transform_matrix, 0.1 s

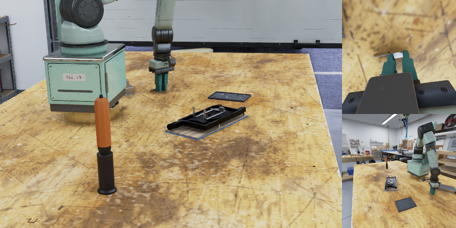R 178 349 17, -6 6 -100, 65 76 1, 17. Camera 637 -1728 570, -19 94 -30, 98 19 -2
matrix: -0.761 0.646 -0.063 0.178 0.643 0.764 0.060 0.349 0.087 0.006 -0.996 0.017; gripper: 0.017

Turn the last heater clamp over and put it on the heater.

matrix: -0.738 0.673 -0.050 0.185 0.674 0.739 0.006 0.342 0.041 -0.029 -0.999 0.032; gripper: 0.000
